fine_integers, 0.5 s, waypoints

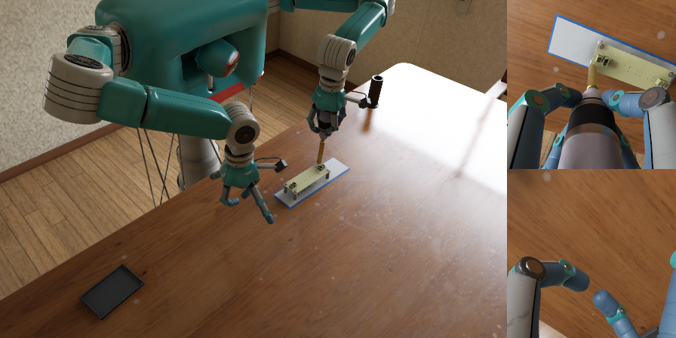R 430 -200 120, 0 1 -100, 0 -100 -1, 10, tips 0 -12 111, 95 0 110, 0 12 111, -94 0 110. L 421 109 159, -2 1 -100, 88 -47 -2, 26, tips 0 21 121, 20 0 122, 0 -19 122, -19 0 122. Base. Camera 917 -643 816, -52 52 -67, 70 71 1
42951,-20034,11991,-31354,51,75,1006,0,-1183,11112,9478,0,10988,0,1163,11120,-9439,0,11023,42096,10933,15879,-26747,-16154,192,2616,0,2061,12124,1994,0,12209,0,-1896,12201,-1949,0,12224,0,0,0

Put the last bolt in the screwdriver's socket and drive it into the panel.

42957,-20026,11944,-31356,51,77,1038,0,-1162,11112,9651,0,10821,0,1122,11086,-9669,0,10798,41960,10805,15534,-26768,-16173,137,1149,0,-438,10527,-2204,600,8108,300,1608,9302,2156,800,8624,5,0,2
